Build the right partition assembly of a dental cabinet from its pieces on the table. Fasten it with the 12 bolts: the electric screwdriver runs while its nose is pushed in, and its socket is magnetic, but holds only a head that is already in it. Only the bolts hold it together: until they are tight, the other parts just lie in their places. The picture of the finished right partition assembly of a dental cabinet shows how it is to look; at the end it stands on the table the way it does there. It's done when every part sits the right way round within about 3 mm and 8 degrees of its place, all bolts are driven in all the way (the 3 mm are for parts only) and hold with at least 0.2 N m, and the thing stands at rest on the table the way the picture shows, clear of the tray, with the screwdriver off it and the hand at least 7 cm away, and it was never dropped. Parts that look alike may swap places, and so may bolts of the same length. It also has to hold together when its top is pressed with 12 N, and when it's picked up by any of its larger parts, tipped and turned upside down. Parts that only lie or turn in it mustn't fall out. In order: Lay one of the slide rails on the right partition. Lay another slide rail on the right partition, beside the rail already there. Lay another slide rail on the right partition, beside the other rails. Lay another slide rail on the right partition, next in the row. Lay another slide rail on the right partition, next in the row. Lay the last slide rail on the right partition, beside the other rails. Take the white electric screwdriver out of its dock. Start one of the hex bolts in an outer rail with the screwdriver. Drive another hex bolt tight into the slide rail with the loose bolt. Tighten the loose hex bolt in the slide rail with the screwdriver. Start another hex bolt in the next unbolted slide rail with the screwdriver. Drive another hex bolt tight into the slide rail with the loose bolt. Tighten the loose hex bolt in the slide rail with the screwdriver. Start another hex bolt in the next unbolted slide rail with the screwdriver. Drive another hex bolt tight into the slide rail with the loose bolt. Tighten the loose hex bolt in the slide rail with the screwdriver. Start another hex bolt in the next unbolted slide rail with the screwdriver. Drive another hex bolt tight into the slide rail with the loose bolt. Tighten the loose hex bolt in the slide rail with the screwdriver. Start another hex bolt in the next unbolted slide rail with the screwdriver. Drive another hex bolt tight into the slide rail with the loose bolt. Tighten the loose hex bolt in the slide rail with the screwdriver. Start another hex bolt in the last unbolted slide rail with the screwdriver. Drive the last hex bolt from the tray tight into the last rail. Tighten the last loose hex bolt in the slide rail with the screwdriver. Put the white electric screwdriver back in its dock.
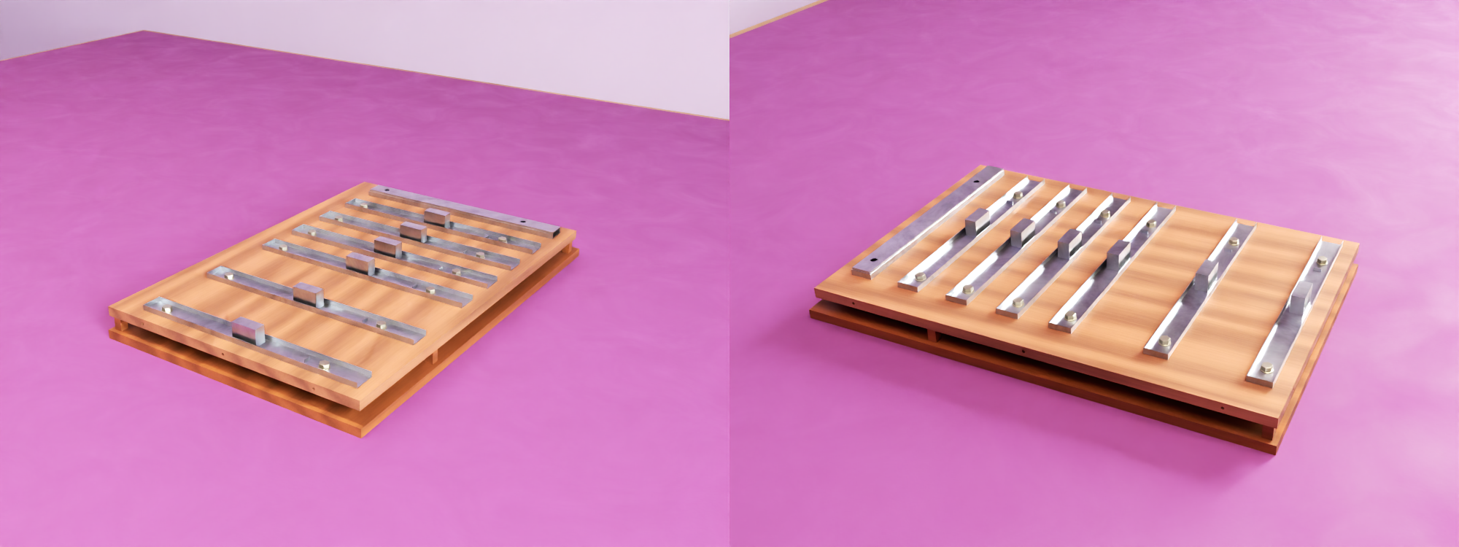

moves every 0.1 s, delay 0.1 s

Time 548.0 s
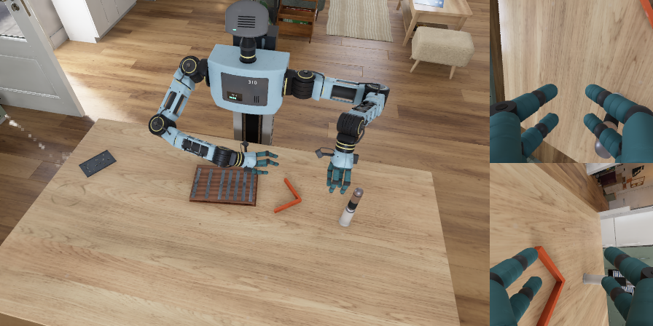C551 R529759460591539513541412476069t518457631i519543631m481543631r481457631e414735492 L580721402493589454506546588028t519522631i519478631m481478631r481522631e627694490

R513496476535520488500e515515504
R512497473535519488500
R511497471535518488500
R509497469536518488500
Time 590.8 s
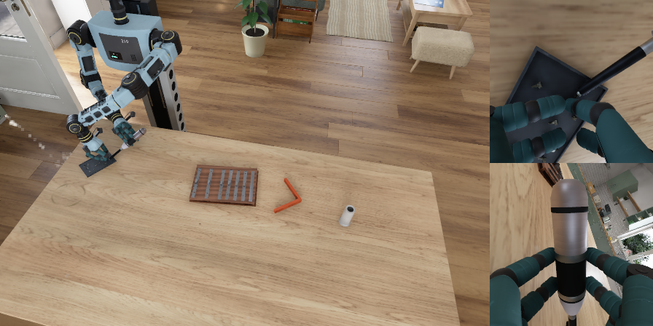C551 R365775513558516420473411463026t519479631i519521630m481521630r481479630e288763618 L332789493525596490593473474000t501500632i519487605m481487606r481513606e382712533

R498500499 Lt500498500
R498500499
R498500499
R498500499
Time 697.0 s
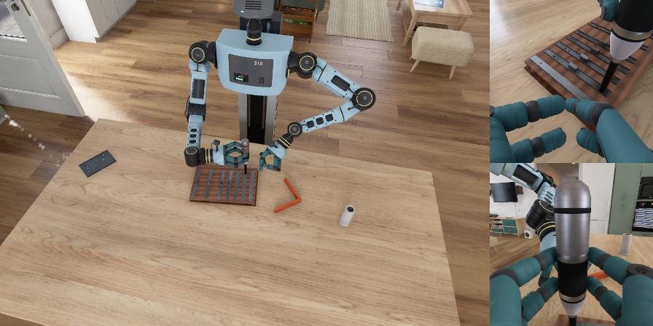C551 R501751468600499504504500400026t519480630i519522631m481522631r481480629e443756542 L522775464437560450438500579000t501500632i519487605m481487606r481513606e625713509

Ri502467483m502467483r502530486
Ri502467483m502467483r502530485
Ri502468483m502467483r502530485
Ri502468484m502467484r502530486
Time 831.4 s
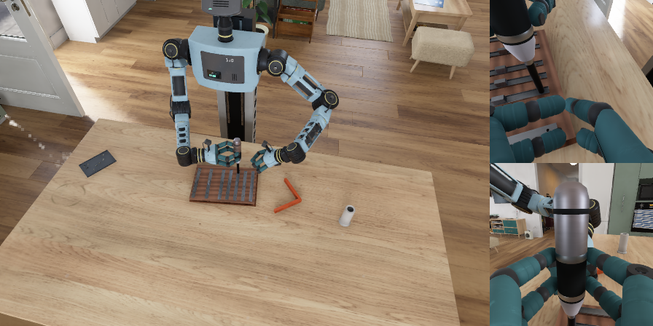C551 R493751469600498504504500400025t519479631i519521630m481520630r481479630e425753541 L511773475425559530537500593000t502499632i519487605m481487606r481513606e592729525

hold
hold
R499503501m501469484
Rm501469484
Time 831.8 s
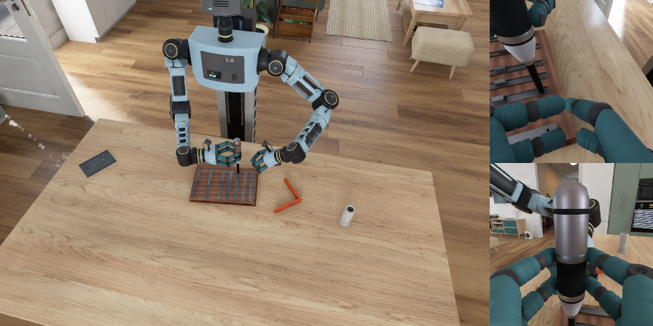C551 R493751469600498504504500400025t519479631i519521630m481520630r481479630e425753541 L511773475425559530537500593000t502499632i519487605m481487606r481513606e592729525

Rm501469484r501531485
Ri501468484m501469484
Ri501469484m501469484
R499503502i501469484m501469484r501531485
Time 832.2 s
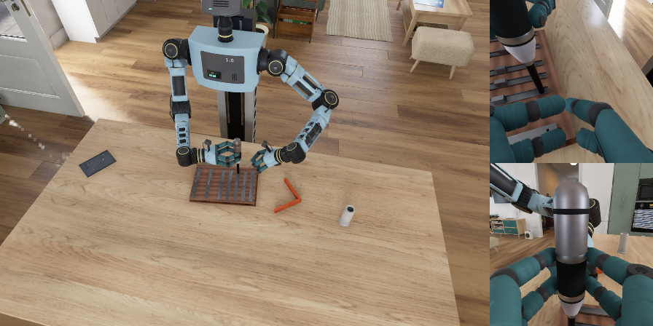C551 R493751469600498505505500400025t519479631i519521630m481521630r481479630e425753541 L511773475425559530537500593000t502499632i519487605m481487606r481513606e592729525

R499503501i501467482m501467483r501530485
Ri501467483m501468483r501531485
Ri501468483m501468483r501531485
Ri501468483m501468483r501531485
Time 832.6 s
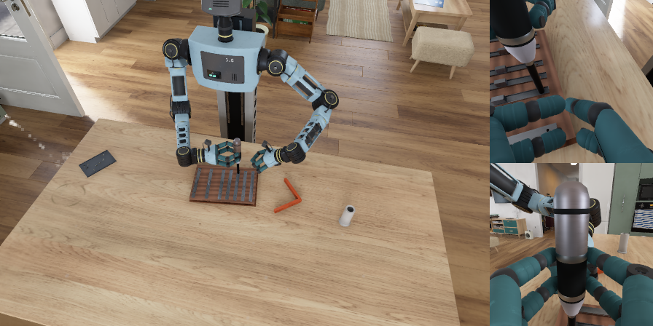C551 R493751469600498505505500400025t519479631i519521630m481521630r481479630e425753541 L511773475425559530537500593000t502499632i519487605m481487606r481513606e592729525

Ri501468483m501468484r501531485
Ri501468483m501468484r501531485
Ri501468483m501468484r501531485
Ri501468483m501468484r501531485
Ri501468483m501468484r501531485
Ri501468483m501468484r501531485e509500501
Ri501468483m501468484r501531485
Ri501468483m501468484r501531485
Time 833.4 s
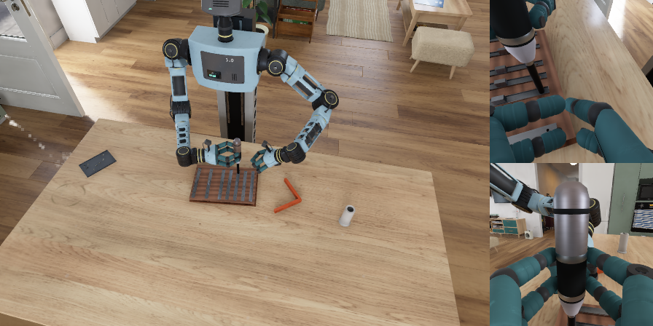C551 R493751469600498504504500400025t519479631i519521630m481521630r481479630e426753541 L510773475425559530537500593000t502499632i519487605m481487606r481513606e592729525

Ri501468483m501468484r501531485
R499501501i501468483m501468484r501531485
R499499502i501468484m501468484r501531485
R499497505497500500500i501468484m501468484r501531485
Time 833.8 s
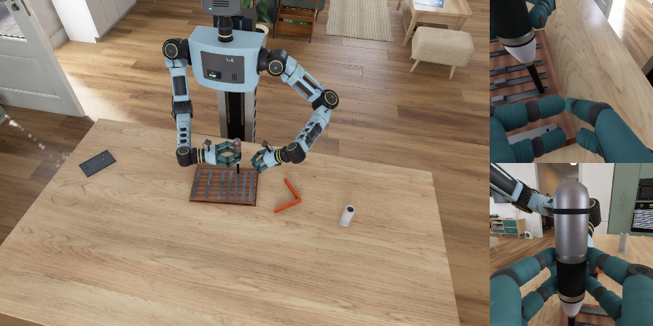C551 R493751469600498504504500400025t519479631i519521630m481521630r481479630e427753542 L511773475425559530537500593000t502499632i519487605m481487606r481513606e592729525

R498497510493500499500i501468484m501468484r501531485
R497499515489500499500i501468483m501468484r501531485
R497501519486500498500i501468483m501468484r501531485
R497502521484500498500i501468484m501468484r501531485
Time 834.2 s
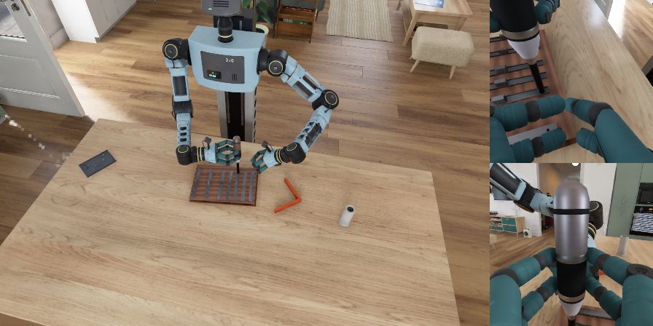C551 R493750471600498504504493400025t519479631i519521630m481521630r481479630e427755544 L511773475425559530537500593000t502499632i519487605m481487606r481513606e592729525

R497504522483500497500i501468484m501468484r501531485
R496505523482499497500i501468484m501468484r501531485
R496506522482499497500i501468483m501468484r501531485
R496505521484499498500i501468484m501468484r501531485
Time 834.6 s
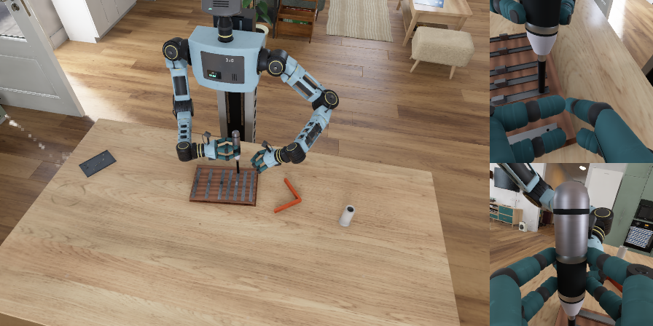C551 R492751478600496505504475403025t519479631i519521630m481521630r481479630e427758550 L511773475425559530537500593000t502499632i519487605m481487606r481513606e592729525

R497504518486500498500i501468484m501468484r501531485
R498498513491500499500i501468484m501468484r501531485
R498492509i501468484m501468484r501531485
R498485508i501468484m501468484r501531485
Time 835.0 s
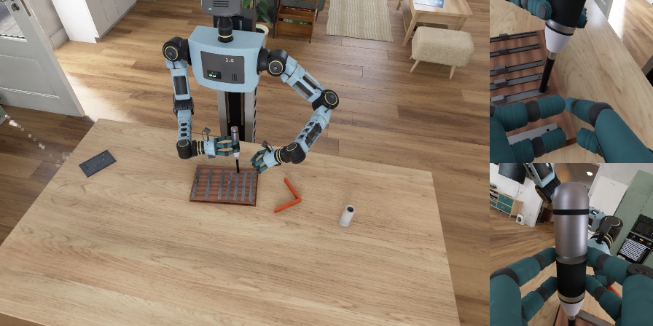C551 R491753484600495506503459409025t519479631i519521630m481521630r481479630e426760556 L511773475425559530537500593000t502499632i519487605m481487606r481513606e592729525

R498482507i501468484m501468484r501531485
R499485506i501468484m501468484r501531485
Ri501468484m501468484r501531485
Ri501468484m501469484r501531485
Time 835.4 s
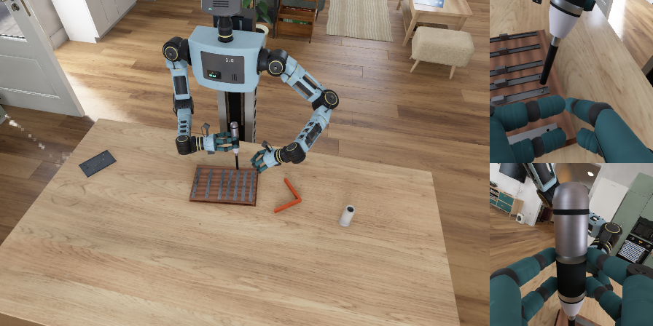C551 R490748486600495506503458409025t519479631i519521630m481521630r481479630e426761557 L511773475425559530537500593000t502499632i519487605m481487606r481513606e592729525

Ri501468484m501469484r501531485
Ri501468484m501468484r501531485
Ri501468484m501469484r501531485
Ri501468484m501469484r501531485
Ri501468483m501469484r501531484
Ri501468483m501469484r501531484
Ri501469483m501469484r501531484
Ri501469483m501469484r501531484
Ri501469484m501469485r501531485
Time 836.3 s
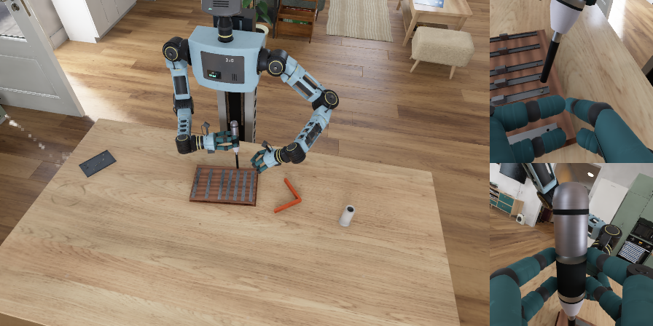C551 R490747486600495506503458409025t519479631i519521630m481520630r481479630e426761557 L511773475425559530537500593000t502499632i519487605m481487606r481513606e592729525

Ri501469484m501469484r501531484
Ri501469484m501469484r501531484
Ri501469484m501469484r501531484
Ri501469484m501469484r501531484
Rt500520492i501469484m501469484r501532484
Ri501469484m501469484r501532484
Ri501469484m501469484r501532484
Ri501469484m501469484r501531484
Ri501469484m501469484r501531484
Ri501469484m501469484r501532484
Ri501469484m501469484r501532484
Ri501469484m501469484r501532484
Ri501469484m501469484r501532484
Ri501469484m501469484r501532484
Ri501469484m501469484r501532484
Ri501469484m501469484r501532484
Ri501469484m501469484r501532484
Ri501469484m501469484r501532484
Ri501469484m501469484r501532484
Ri501469484m501469484r501532484
Ri501469484m501469484r501532484
Ri501469484m501469484r501532484
Ri501469484m501469484r501532484
Ri501469484m501469484r501532484
Ri501469484m501469484r501532484
Ri501469484m501469484r501532484
Ri501469484m501469484r501532484
Ri501469484m501469484r501532484
Ri501469484m501469484r501532484
Ri501469484m501469484r501532484
Ri501469484m501469484r501532484
Ri501469484m501469484r501532484
Ri501469485m501469485r501532484
Ri501469485m501469485r501532484
Ri501469485m501469485r501532484
Ri501469484m501469484r501532484
Ri501469484m501469484r501532484
Ri501469485m501469485r501532484
Ri501469485m501469485r501532484
Ri501469485m501469485r501532484
Ri501469485m501469485r501532484
Ri501469485m501469485r501532484
Ri501469485m501469485r501532484
Ri501469485m501469485r501532484
Ri501469485m501469485r501532484
Ri501469485m501469485r501532484
Ri501469485m501469485r501532484
Ri501469485m501469485r501532484
Ri501469485m501469485r501532484
Ri501469485m501469485r501532484
Ri501469485m501469485r501532484
Ri501469485m501469485r501532484
Ri501469485m501469485r501532484
Ri501469485m501469485r501532484
Ri501469485m501469485r501532484
Ri501469485m501469485r501532484
Ri501470485m501469485r501532484
Ri501470485m501469485r501532484
Ri501470485m501469485r501532484
Ri501469485m501469485r501532484
Ri501470485m501469485r501532484
Ri501470485m501469485r501532484
Ri501470485m501469485r501532484
Ri501470485m501469485r501532484
Ri501470485m501469485r501532484
Ri501470485m501469485r501532484
Ri501470485m501469485r501532484
Ri501470485m501469485r501532484
Ri501470485m501469485r501532484
Ri501470485m501469485r501532484
Ri501470485m501469485r501532484
Ri501470485m501469485r501532484
Ri501470485m501469485r501532484
Ri501470485m501469485r501532484
Ri501470485m501469485r501532484
Ri501470485m501469485r501532484
Rt500521492i501470485m501469485r501532484
Ri501470485m501469485r501532484
Ri501470485m501469485r501532484
Ri501470485m501469485r501532484
Ri501470485m501469485r501532484
Ri501470485m501469485r501532484
Ri501470485m501469485r501532484
Ri501470485m501469485r501532484 L499496501
Ri501470485m501469485r501532484 L499492501
Ri501470485m501469485r501532484 L499488500
Ri501470485m501469485r501532484 L498485500499501500500
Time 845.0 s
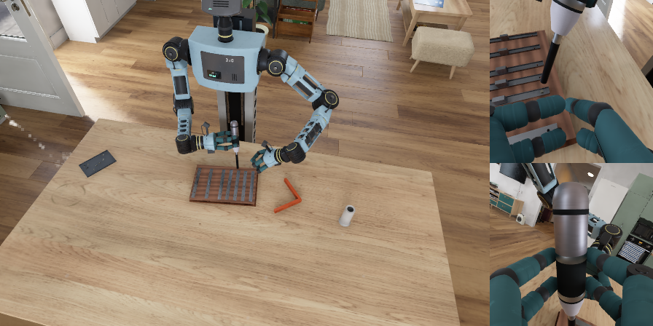C551 R490747486600495506503458409025t518479631i519521630m481520630r481479630e426761557 L510772475425559530537500593000t502499632i519487605m481487606r481513606e592729525

Ri501470485m501469485r501532484 L494479499497505501500
Ri501470485m501469485r501532484 L489471498494509501500
R502495504500500502500i501470485m501469485r501532484 L482464496491514501500
R506491507501501505500i501470485m501469485r501532484 L475458494489518501500
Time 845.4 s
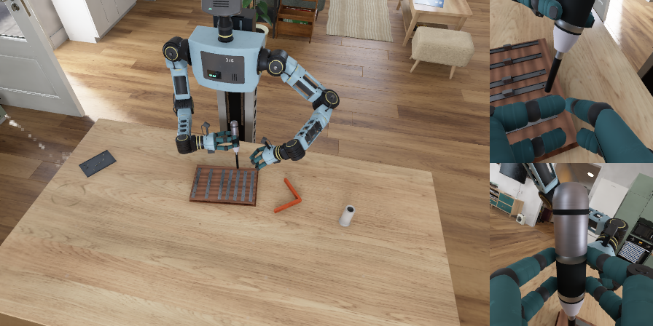C551 R490747486600495506503458409025t518479631i519521630m481520630r481479630e426761557 L509766474426560531541503591000t502499632i519487605m481487606r481513606e592728523

R514488514503503512500i501470485m501469485r501532483 L468458492487522501500
R522487521506505520500i501470485m501469485r501532483 L462461491486525500500
R527489526507508526500i501470485m501469485r501532483 L457467490484527499500
R528491526507510528500i501470485m501469485r501532483 L454472489483528498500
